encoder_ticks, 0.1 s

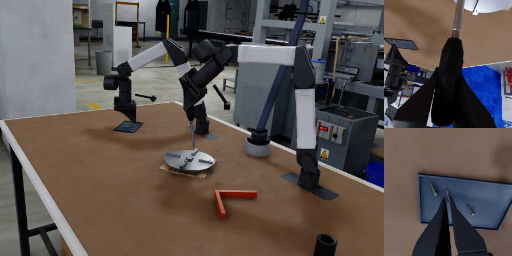R joints -39 23 98 59 91 -12, 301 -515 28, -2 -2 -100, 47 88 -2, 7. L joints 57 11 82 44 91 0, 308 -78 204, 39 -57 -73, 83 56 1, 29. Camera 1032 922 531, -57 -76 -31, -81 58 6
1600,2314,3159,2719,3088,1917,7,2698,2170,2984,2545,3084,2051,29

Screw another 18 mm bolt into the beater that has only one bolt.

1600,2316,3174,2706,3086,1911,7,2698,2170,2994,2533,3084,2051,18
